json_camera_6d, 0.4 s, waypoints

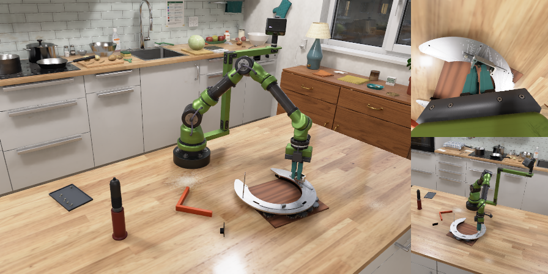R 357 150 1325, 1 93 37, 93 13 -35, 10. Camera 747, 3 -91 -42
{"arm": {"position": [0.357, 0.150, 1.325], "rotation": [0.378, -0.343, 0.860, 0.926, 0.133, -0.354], "gripper": 0.010}}

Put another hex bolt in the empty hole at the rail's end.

{"arm": {"position": [0.330, 0.085, 1.289], "rotation": [0.487, -0.278, 0.828, 0.873, 0.180, -0.454], "gripper": 0.010}}
